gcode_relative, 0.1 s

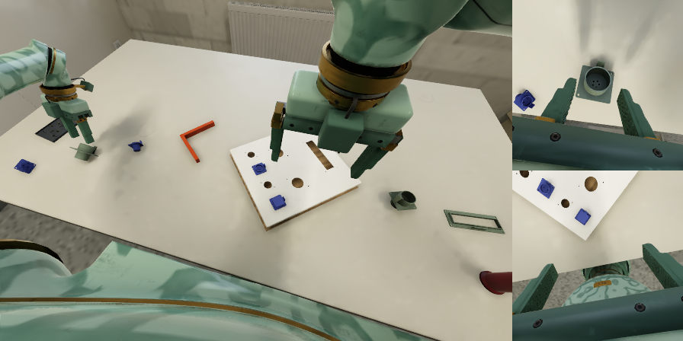R 348 -27 282, 0 0 -100, 0 -100 0, 110. L 417 657 70, -37 5 -93, -12 -99 -1, 54. Base. Head 15 58. Camera 170 18 512, 51 14 -85, 26 -97 0

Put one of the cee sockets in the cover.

T2 G91 G1 X-3.1 Y0.4 Z-6.9
